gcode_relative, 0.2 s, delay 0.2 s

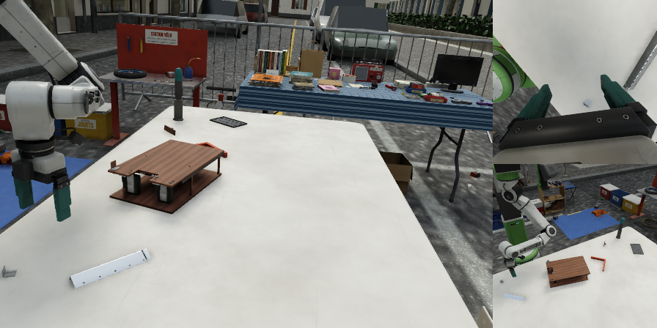R 563 -151 847, 0 1 -100, 96 -29 0, 94. Base. Camera 1040 -853 1266, -8 93 -36, 99 12 7

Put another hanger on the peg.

G91 G1 X-4.7 Y-37.7 Z-8.0
